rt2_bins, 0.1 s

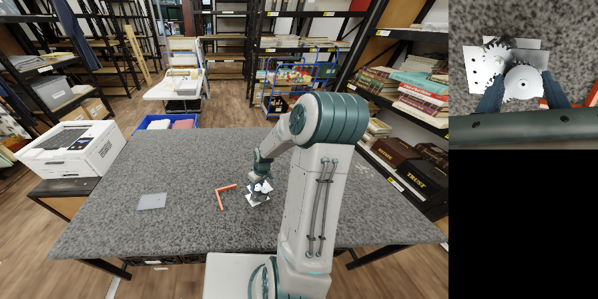R 461 1 122, 0 -1 -100, -57 82 0, 49. Base. Camera 8 153 765, 75 2 -66, 3 -100 0

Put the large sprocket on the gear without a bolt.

0 128 128 127 128 128 128 166 128 128 128
